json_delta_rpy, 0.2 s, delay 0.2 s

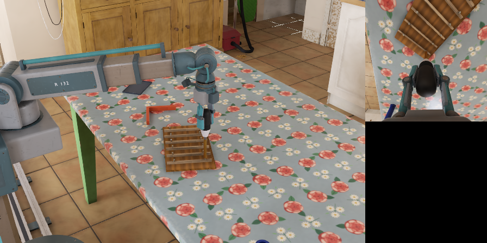R 597 -321 175, 1 0 -100, 97 25 1, 36. Base. Camera -124 -1386 914, 44 75 -50, 86 -52 -2

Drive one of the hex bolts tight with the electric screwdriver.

{"arm": {"position": {"x": 0.2, "y": 0.0, "z": 0.5}, "rotation": {"roll": 0.1, "pitch": 0.1, "yaw": 0.1}, "grip": 0.21}}
